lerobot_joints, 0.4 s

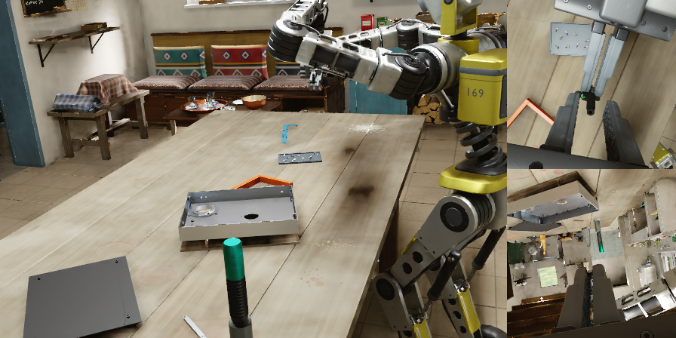R joints 97 2 -107 52 -5 76 83, 442 139 277, -54 75 -38, -80 -60 -6, 5. L joints 121 49 -95 109 -70 84 10, 427 155 330, 22 -19 -96, -78 -63 -5, 26. Torso joints 368. Base. Camera -784 1353 647, 74 -57 -34, -63 -77 -7
{"right_j1.pos": 97.2, "right_j2.pos": 2.0, "right_j3.pos": -107.1, "right_j4.pos": 51.5, "right_j5.pos": -4.6, "right_j6.pos": 76.2, "right_j7.pos": 82.6, "right_grip.pos": 5, "left_j1.pos": 121.3, "left_j2.pos": 49.2, "left_j3.pos": -95.4, "left_j4.pos": 109.2, "left_j5.pos": -70.4, "left_j6.pos": 84.3, "left_j7.pos": 9.5, "left_grip.pos": 24, "t1.pos": 367.5, "forward.pos": 0.0, "left.pos": 0.0, "turn_left.pos": 0.0}

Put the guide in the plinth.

{"right_j1.pos": 97.2, "right_j2.pos": 2.0, "right_j3.pos": -107.1, "right_j4.pos": 51.5, "right_j5.pos": -4.6, "right_j6.pos": 76.2, "right_j7.pos": 82.6, "right_grip.pos": 0, "left_j1.pos": 119.8, "left_j2.pos": 48.9, "left_j3.pos": -96.0, "left_j4.pos": 109.9, "left_j5.pos": -72.0, "left_j6.pos": 82.7, "left_j7.pos": 10.0, "left_grip.pos": 24, "t1.pos": 367.6, "forward.pos": 0.0, "left.pos": 0.1, "turn_left.pos": 0.0}
